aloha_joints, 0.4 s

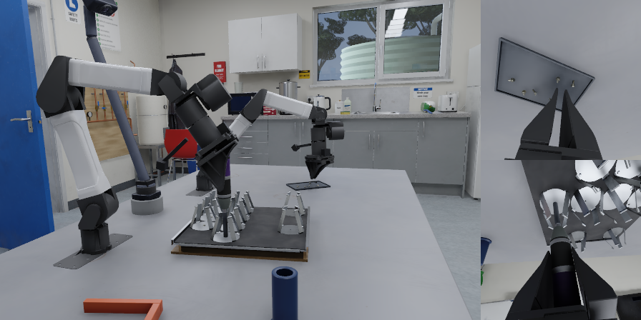R joints 17 -14 113 48 90 -1, 350 -211 155, 52 16 -84, -31 95 -1, 33. L joints -20 41 67 70 86 -62, 459 471 36, 5 -5 -100, 68 74 0, 10. Camera 672 -941 344, -34 93 -16, 94 34 -3
[-0.341, 0.722, 1.168, 1.219, 1.502, -1.084, 0.14, 0.299, -0.250, 1.974, 0.837, 1.568, -0.013, 0.44]

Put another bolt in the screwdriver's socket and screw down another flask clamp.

[-0.341, 0.722, 1.168, 1.218, 1.502, -1.084, 0.14, 0.299, -0.251, 1.974, 0.837, 1.568, -0.013, 0.31]
